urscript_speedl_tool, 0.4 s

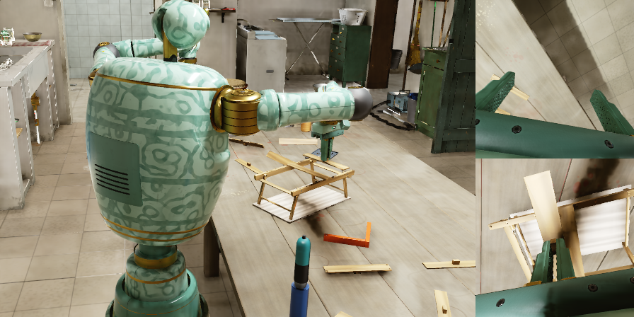R 309 573 1636, 0 100 0, -76 0 -65, 7. L -176 450 1905, 0 100 0, -83 0 56, 110. Base. Camera 1507, 1 34 94, 100 -2 0

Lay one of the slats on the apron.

speedl(in_tool([-0.100, -0.009, 0.070, 0.00, 0.00, 0.00]), a=5) # right
rq_move(255) # right
speedl(in_tool([0.000, 0.000, 0.000, 0.00, 0.00, 0.00]), a=5) # left
rq_move(0) # left
set_base([0.000, 0.000, 0.000])
